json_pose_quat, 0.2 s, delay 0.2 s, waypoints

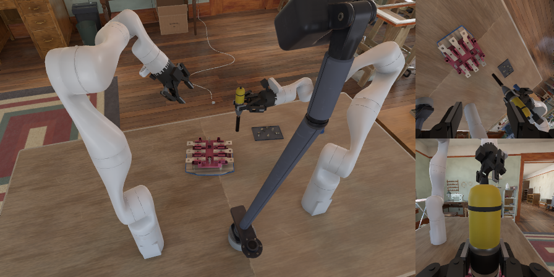R 423 -123 286, -7 100 0, 100 7 0, 35. L 419 106 394, 0 -52 -85, 68 -62 39, 62. Camera -408 223 989, 68 -17 -71, -25 -97 -1
{"right": {"position": [0.423, -0.123, 0.286], "rotation": [0.518, -0.481, -0.518, -0.481], "gripper": 0.035}, "left": {"position": [0.419, 0.106, 0.394], "rotation": [0.254, 0.895, 0.353, -0.098], "gripper": 0.062}}

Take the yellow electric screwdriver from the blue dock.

{"right": {"position": [0.422, -0.042, 0.283], "rotation": [0.555, -0.440, -0.554, -0.439], "gripper": 0.000}, "left": {"position": [0.420, 0.076, 0.402], "rotation": [0.186, 0.869, 0.449, -0.094]}}
